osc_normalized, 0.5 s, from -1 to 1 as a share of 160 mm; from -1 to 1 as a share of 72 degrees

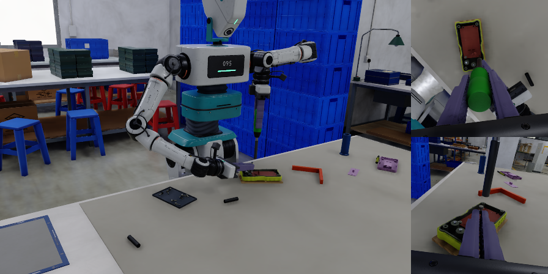R 386 -39 831, 0 98 -20, 100 0 0, 3. L 391 -18 1015, -1 0 -100, 87 -50 0, 32. Base. Camera 1413 -984 1401, -78 54 -31, 56 83 3

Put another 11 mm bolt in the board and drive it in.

[0.013, 0.034, 0.051, -0.049, 0.001, -0.003, 0.95, 0.000, 0.000, 0.000, 0.000, 0.000, 0.000, 1.00, 0.000, 0.000, 0.000]
